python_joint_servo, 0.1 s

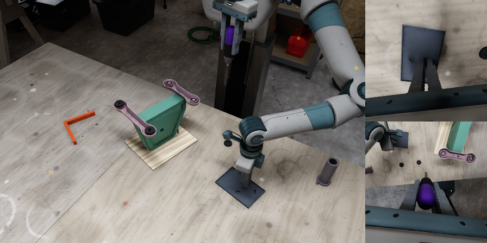R joints 106 -1 -81 109 -73 92 -55, 394 127 403, 1 0 -100, -24 -97 0, 33. L joints 52 47 -72 98 -118 85 -38, 568 317 16, -1 5 -100, -100 -6 1, 7. Torso joints 764. Base. Camera 1258 484 976, -61 -37 -70, -53 85 0
right.servo_j([1.845, -0.016, -1.422, 1.901, -1.273, 1.614, -0.955])
right.gripper.move(0.033)
left.servo_j([0.911, 0.822, -1.263, 1.711, -2.063, 1.486, -0.661])
left.gripper.move(0.007)
torso.move(0.764)
base.move(0.000, 0.000, 0.000)

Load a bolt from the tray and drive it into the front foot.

right.servo_j([1.846, -0.016, -1.420, 1.900, -1.272, 1.614, -0.956])
right.gripper.move(0.023)
left.servo_j([0.910, 0.822, -1.264, 1.718, -2.072, 1.485, -0.653])
left.gripper.move(0.003)
